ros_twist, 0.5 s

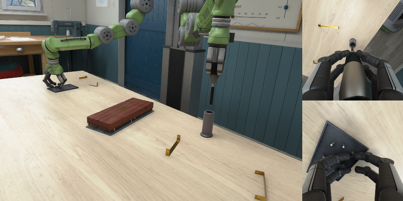R 616 -308 7, -8 -17 -98, 70 -72 7, 7, tips 18 -12 131, 18 12 131, -18 12 130, -18 -12 130. L 374 605 251, 0 0 -100, -86 -50 0, 13, tips 19 15 144, 18 -13 144, -18 -13 145, -18 15 144. Base. Camera 1110 1116 423, -62 -71 -32, -76 64 5

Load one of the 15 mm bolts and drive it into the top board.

right_twist: {linear: {x: -0.001, y: 0.000, z: -0.003}, angular: {x: 0.00, y: 0.00, z: 0.00}}
right_gripper: {position: 0.008}
right_thumb: {thumb_x: 0.000, thumb_y: 0.000, thumb_z: 0.000}
right_index: {index_x: 0.000, index_y: 0.000, index_z: 0.000}
right_middle: {middle_x: 0.000, middle_y: 0.000, middle_z: 0.000}
right_ring: {ring_x: 0.000, ring_y: 0.000, ring_z: 0.000}
left_twist: {linear: {x: 0.000, y: 0.000, z: 0.000}, angular: {x: 0.00, y: 0.00, z: 0.00}}
left_gripper: {position: 0.000}
left_thumb: {thumb_x: 0.000, thumb_y: 0.000, thumb_z: 0.000}
left_index: {index_x: 0.000, index_y: 0.000, index_z: 0.000}
left_middle: {middle_x: 0.000, middle_y: 0.000, middle_z: 0.000}
left_ring: {ring_x: 0.000, ring_y: 0.000, ring_z: 0.000}
cmd_vel: {linear: {x: 0.000, y: 0.000}, angular: {z: 0.000}}
